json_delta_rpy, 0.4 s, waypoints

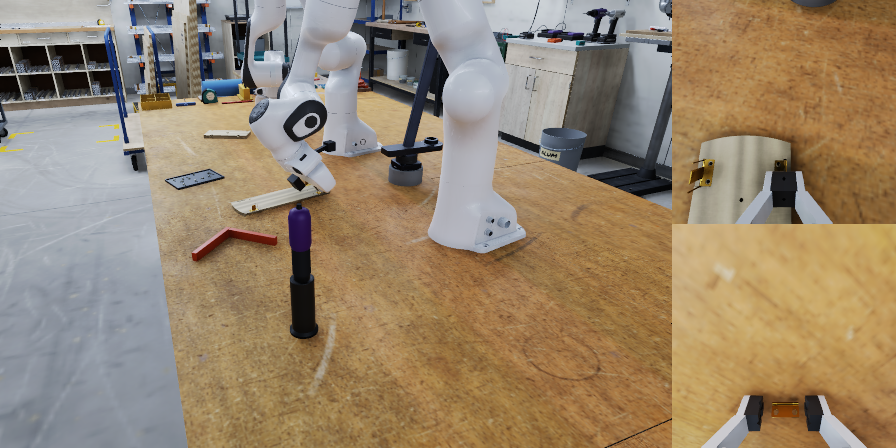R 171 -788 15, 0 0 -100, -62 78 0, 35. L 281 19 31, -57 -13 -81, -23 97 0, 0. Camera 692 1173 509, -33 -84 -44, -93 37 0

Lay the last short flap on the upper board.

{"right": {"position": {"x": -0.9, "y": 0.3, "z": -1.2}, "rotation": {"roll": 0.3, "pitch": 0.3, "yaw": -0.3}}, "left": {"position": {"x": 0.0, "y": 0.0, "z": -1.0}, "rotation": {"roll": 0.0, "pitch": -0.1, "yaw": -0.8}}}
